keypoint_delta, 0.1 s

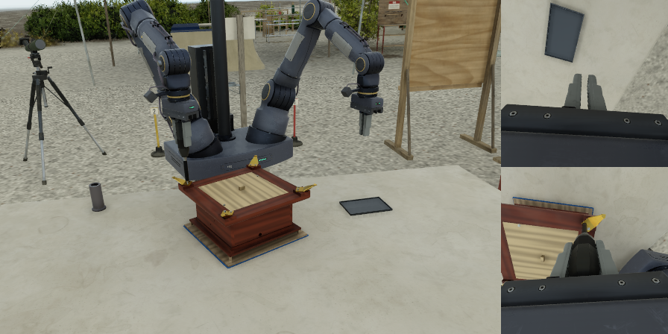R -208 369 1147, 0 100 -1, -71 1 70, 31. L 367 417 1332, 0 100 0, -38 0 92, 8. Base. Camera 659, -1 37 93, 100 3 0

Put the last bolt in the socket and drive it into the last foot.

R499501501493499508507499494 L500500500498500504502500496 B500500500
